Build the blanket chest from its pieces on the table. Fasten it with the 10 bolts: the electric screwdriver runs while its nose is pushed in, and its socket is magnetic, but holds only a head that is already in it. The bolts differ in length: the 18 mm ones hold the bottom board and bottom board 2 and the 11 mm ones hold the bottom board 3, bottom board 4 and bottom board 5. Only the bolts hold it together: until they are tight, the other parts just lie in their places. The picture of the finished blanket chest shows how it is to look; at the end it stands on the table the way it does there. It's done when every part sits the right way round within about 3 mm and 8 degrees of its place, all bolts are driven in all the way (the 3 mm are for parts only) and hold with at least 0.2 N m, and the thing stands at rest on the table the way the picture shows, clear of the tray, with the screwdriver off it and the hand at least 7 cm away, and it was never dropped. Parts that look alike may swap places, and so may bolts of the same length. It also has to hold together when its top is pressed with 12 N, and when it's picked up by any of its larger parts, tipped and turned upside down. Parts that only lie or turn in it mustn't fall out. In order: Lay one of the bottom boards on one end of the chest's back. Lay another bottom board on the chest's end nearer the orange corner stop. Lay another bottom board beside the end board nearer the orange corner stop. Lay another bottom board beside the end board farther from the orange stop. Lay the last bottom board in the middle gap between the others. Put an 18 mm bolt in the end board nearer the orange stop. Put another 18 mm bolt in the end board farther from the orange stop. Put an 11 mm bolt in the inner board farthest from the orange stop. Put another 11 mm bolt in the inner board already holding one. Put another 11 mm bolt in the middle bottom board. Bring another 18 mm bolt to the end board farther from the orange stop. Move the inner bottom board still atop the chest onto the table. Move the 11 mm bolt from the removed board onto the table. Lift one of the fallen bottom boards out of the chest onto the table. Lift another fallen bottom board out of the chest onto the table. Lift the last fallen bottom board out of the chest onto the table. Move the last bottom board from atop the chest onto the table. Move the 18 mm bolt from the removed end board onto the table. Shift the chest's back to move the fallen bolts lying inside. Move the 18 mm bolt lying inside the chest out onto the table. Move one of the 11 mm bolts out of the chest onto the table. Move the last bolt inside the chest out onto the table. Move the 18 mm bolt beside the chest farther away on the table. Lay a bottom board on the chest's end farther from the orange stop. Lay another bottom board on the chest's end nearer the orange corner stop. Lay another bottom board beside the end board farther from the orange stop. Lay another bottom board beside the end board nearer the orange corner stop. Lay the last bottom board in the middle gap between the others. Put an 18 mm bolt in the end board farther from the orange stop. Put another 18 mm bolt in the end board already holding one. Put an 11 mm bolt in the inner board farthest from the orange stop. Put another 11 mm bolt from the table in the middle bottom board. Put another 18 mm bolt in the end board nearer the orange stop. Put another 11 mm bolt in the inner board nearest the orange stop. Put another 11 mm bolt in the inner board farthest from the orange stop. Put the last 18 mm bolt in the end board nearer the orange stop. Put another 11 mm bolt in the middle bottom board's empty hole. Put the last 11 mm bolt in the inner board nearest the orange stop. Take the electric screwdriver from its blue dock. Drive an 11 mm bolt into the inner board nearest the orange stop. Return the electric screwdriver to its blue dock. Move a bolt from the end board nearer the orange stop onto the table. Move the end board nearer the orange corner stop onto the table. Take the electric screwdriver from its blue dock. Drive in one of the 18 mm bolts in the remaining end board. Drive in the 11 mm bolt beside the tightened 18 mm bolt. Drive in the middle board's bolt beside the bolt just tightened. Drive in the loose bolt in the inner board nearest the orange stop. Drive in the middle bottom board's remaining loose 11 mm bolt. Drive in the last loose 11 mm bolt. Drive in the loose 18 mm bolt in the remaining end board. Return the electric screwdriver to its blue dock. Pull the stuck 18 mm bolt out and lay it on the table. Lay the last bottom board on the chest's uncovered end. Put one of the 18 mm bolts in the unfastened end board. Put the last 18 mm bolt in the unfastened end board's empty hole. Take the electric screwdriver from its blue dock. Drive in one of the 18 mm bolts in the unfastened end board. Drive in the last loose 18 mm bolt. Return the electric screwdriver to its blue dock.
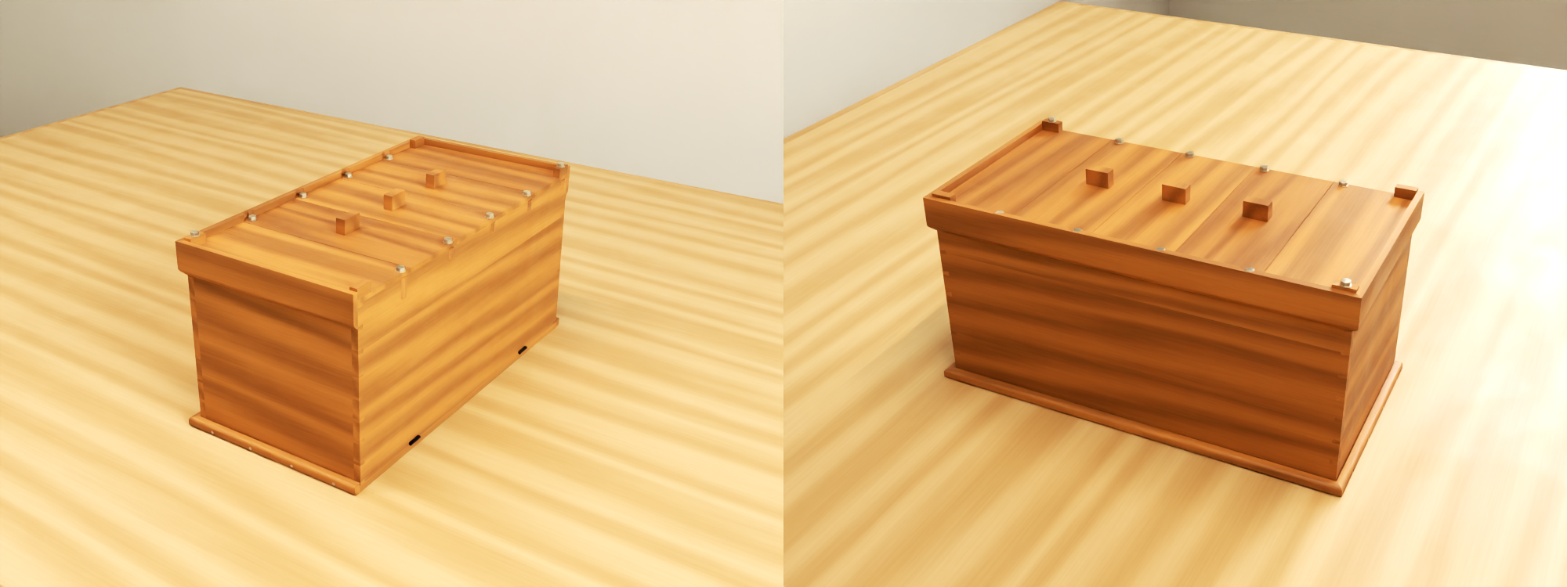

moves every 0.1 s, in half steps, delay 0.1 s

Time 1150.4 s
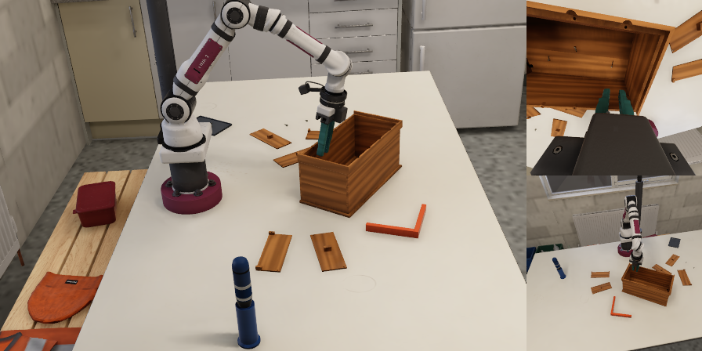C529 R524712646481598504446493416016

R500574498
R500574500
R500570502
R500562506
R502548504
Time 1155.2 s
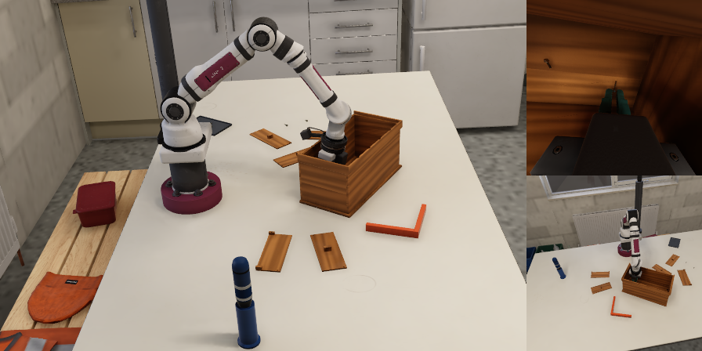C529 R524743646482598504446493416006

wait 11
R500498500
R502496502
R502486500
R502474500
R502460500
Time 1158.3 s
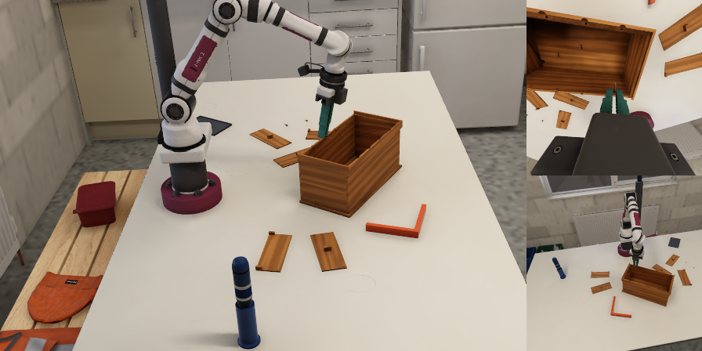C529 R524697646481598504446493416006

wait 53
R502492496500496498500
R503484488500490498500
R509476473500478496500
R514472461502466494500
R521476441500454492500
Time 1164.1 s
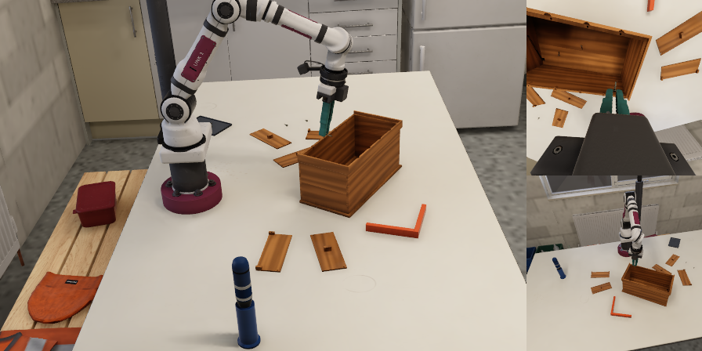C529 R525694643483599503453494412006

R530486424499448490500
R533504414498446492500
R533522408496446492500
R533542408494448492500
R531554412494450494500
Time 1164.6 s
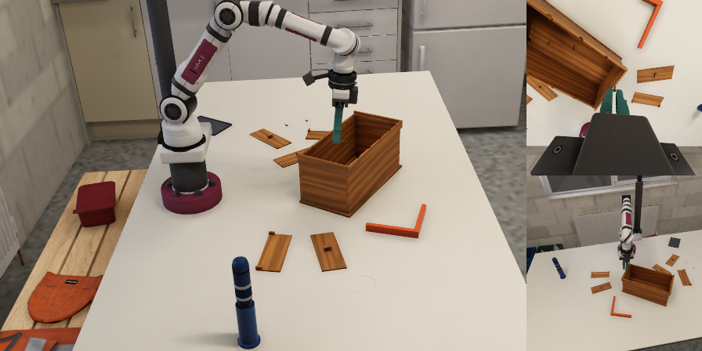C529 R532693623490599497496497400006

R529562414492454496500
R527566416492456496500
R528572420492456498500
R530578424490458499500
R530584428490460499500
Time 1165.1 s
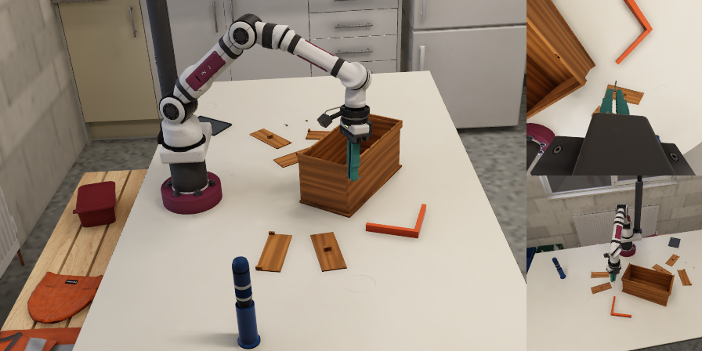C529 R540709601495599489536492407006

R528590432490460501500
R523594443490460503500
R518596455490462503500
R512584467492470500500
R509566477494478500500
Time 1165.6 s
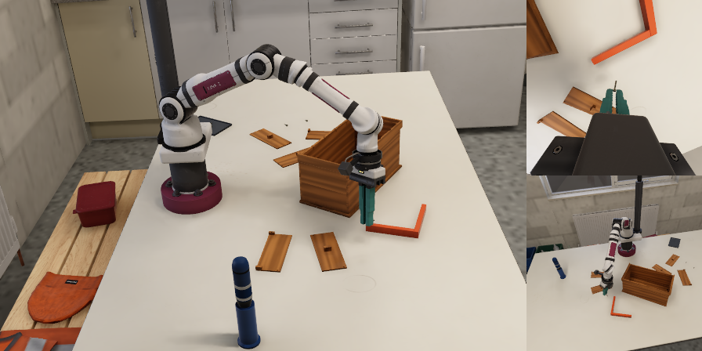C529 R547734584497598480569487429006

R505544488496488500500
R502528496498494500500
R500516498
R500510500
hold
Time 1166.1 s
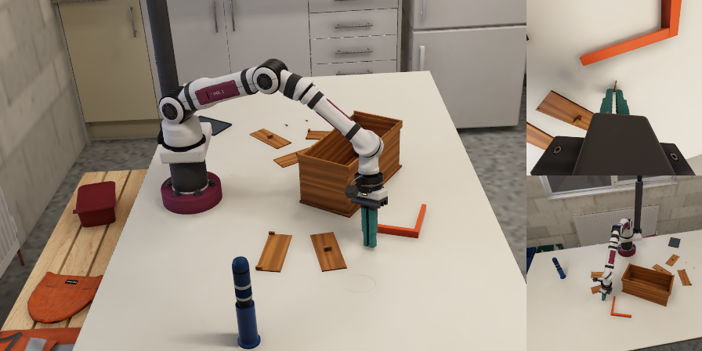C529 R548743582499597478575486435006

hold
hold
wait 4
R500500500500500500509
hold
R500500500500500500515
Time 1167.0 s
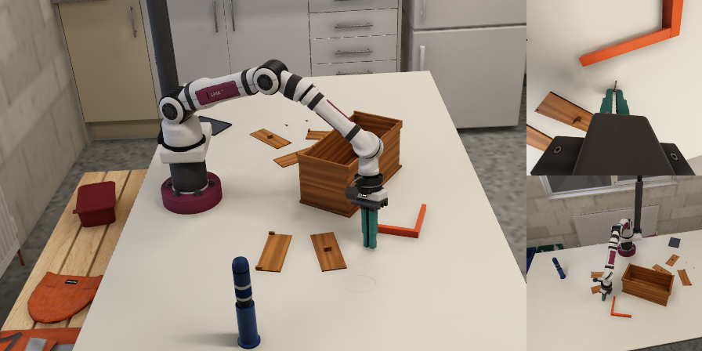C529 R548744582499598478574486435006

R500500500500500500508
hold
hold
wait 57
R500498500
R500492500500500500505
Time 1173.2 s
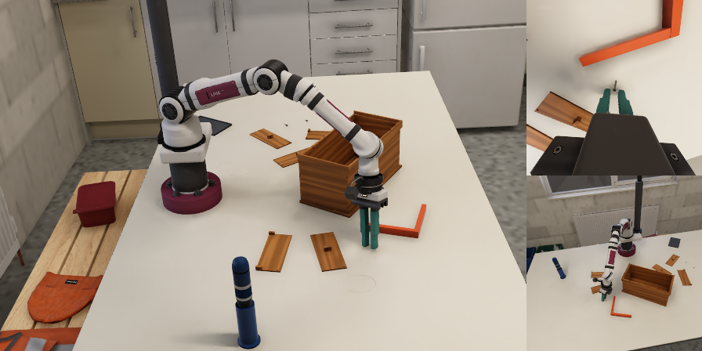C529 R548744582499598478574486435014

R502476504502504498500
R505456510502508498500
R503438522504514496497
R502424536508520496500
R501416548510526495500
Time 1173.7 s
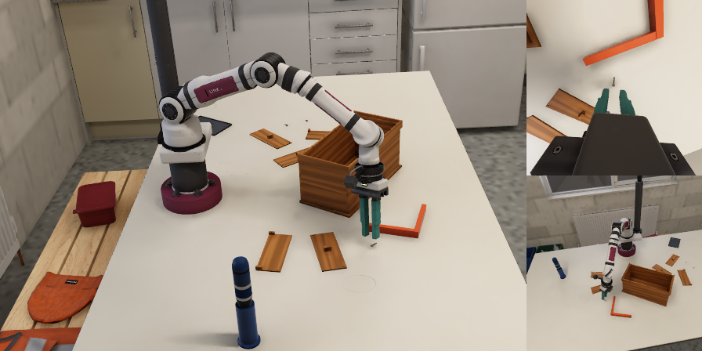C529 R548733585500598480569485429016

R501412554510530495500
R501416562510532495500
R502420570512532495500
R502426574512534497500
R500430574512534499500
